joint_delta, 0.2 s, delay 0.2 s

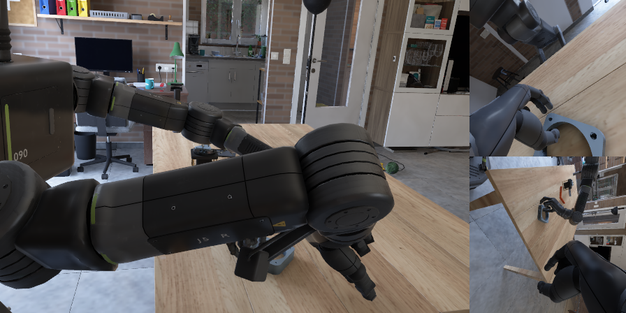R joints 85 25 -50 41 97 -86 -117, 679 -201 251, 56 18 -81, -43 90 -10, 11, tips 15 29 125, 15 66 125, 6 43 74, -10 40 66, -21 39 60. L joints 78 25 -90 52 111 -100 -129, 492 191 32, 0 0 -100, 92 40 0, 38, tips 15 -20 125, 24 -73 125, 6 -73 125, -10 -41 66, -21 -39 59. Torso joints 267. Base. Camera 590 -631 536, -16 94 -31, 98 19 5

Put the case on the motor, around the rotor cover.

R500500500500500500500501i500500500m500500500r500500500l500500500 L495496500492497503494499t500500500i500500500m500500500r500500500l501500500 B500500500
